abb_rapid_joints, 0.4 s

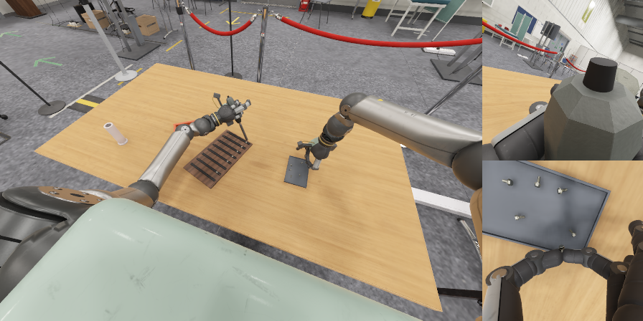R joints 87 21 -103 70 -71 8 117, 611 -111 29, -2 12 -99, 92 39 3, 0, tips 0 -8 129, 23 82 143, 0 6 131, -23 86 142. L joints 18 27 -5 81 -35 24 143, 716 210 197, 72 -66 22, -68 -60 42, 0, tips 0 -5 137, 23 33 50, 0 16 75, -23 33 49. Torso joints 680. Base. Head 20 55. Camera 124 26 635, 53 20 -82, 35 -94 0
T_ROB_R: MoveAbsJ [86.8,20.7,-103.0,69.8,-70.9,7.5,117.2], vmax, fine, tool0;
T_ROB_R: g_MoveTo 0.0;
T_ROB_R: Set_thumb [0.0,-8.4,128.6];
T_ROB_R: Set_index [23.0,82.1,143.1];
T_ROB_R: Set_middle [0.0,6.3,130.9];
T_ROB_R: Set_ring [-23.0,86.0,141.9];
T_ROB_L: MoveAbsJ [18.1,27.0,-5.2,81.0,-34.7,24.3,142.7], vmax, fine, tool0;
T_ROB_L: g_MoveTo 0.0;
T_ROB_L: Set_thumb [0.0,-4.7,136.8];
T_ROB_L: Set_index [23.0,32.8,49.7];
T_ROB_L: Set_middle [0.0,15.7,75.2];
T_ROB_L: Set_ring [-23.0,33.3,49.1];
Set_torso [679.8];
Set_base [0.0,0.0,0.0];
Set_head [20.3,54.9];

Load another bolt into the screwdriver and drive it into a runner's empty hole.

T_ROB_R: MoveAbsJ [86.8,20.5,-103.1,69.7,-70.9,7.7,116.6], vmax, fine, tool0;
T_ROB_R: Set_thumb [0.0,-5.8,127.4];
T_ROB_R: Set_index [23.0,83.0,142.6];
T_ROB_R: Set_middle [0.0,1.2,127.8];
T_ROB_R: Set_ring [-23.0,90.7,137.9];
T_ROB_L: MoveAbsJ [4.7,29.9,-8.5,108.5,-27.3,15.4,121.9], vmax, fine, tool0;
T_ROB_L: Set_thumb [0.0,-17.9,129.5];
T_ROB_L: Set_index [19.0,-12.2,20.7];
T_ROB_L: Set_middle [4.0,-10.8,20.2];
T_ROB_L: Set_ring [-19.0,-13.7,19.2];
Set_torso [681.0];
Set_base [-0.2,0.2,0.0];
